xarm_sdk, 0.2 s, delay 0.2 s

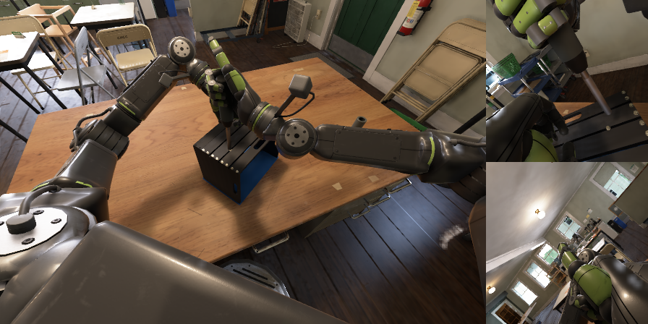R 363 232 422, -36 93 11, 93 34 17, 0, tips 64 95 80, 22 34 63, 6 32 58, -12 29 54, -28 41 70. L 461 194 239, -12 -27 -96, 7 96 -28, 2, tips 18 -34 107, 18 -60 108, 6 -43 74, -10 -41 64, -22 -40 58. Base. Camera 94 28 610, 55 20 -81, 35 -94 0
right.set_servo_cartesian([363.5, 231.6, 421.8, 57.9, -78.2, -127.4])
right.set_gripper_position(0)
right.move_thumb(64.4, 95.0, 80.0)
right.move_index(21.7, 33.8, 62.9)
right.move_middle(5.6, 31.6, 58.4)
right.move_ring(-11.6, 28.9, 53.8)
right.move_little(-28.1, 41.5, 70.2)
left.set_servo_cartesian([461.4, 193.7, 239.0, -163.7, -5.4, 174.2])
left.set_gripper_position(18)
left.move_thumb(17.7, -34.4, 106.6)
left.move_index(18.3, -59.9, 107.7)
left.move_middle(6.3, -43.0, 73.5)
left.move_ring(-10.2, -40.7, 64.2)
left.move_little(-22.1, -40.2, 58.0)
base.move(0.0, 0.0, 0.0)

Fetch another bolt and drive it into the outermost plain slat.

right.set_servo_cartesian([377.0, 236.8, 414.0, 60.0, -78.5, -129.5])
right.move_thumb(63.9, 95.2, 80.0)
right.move_index(21.7, 35.7, 61.7)
right.move_middle(5.4, 35.3, 56.1)
right.move_ring(-12.0, 31.8, 49.9)
right.move_little(-28.2, 41.3, 68.2)
left.set_servo_cartesian([466.0, 194.4, 242.4, -162.3, -6.2, 175.1])
left.set_gripper_position(16)
left.move_thumb(17.6, -34.6, 106.7)
left.move_index(18.3, -59.5, 107.5)
left.move_middle(6.2, -43.1, 73.9)
left.move_ring(-10.2, -40.8, 65.9)
left.move_little(-21.5, -39.8, 58.6)
base.move(0.1, -0.1, 0.0)
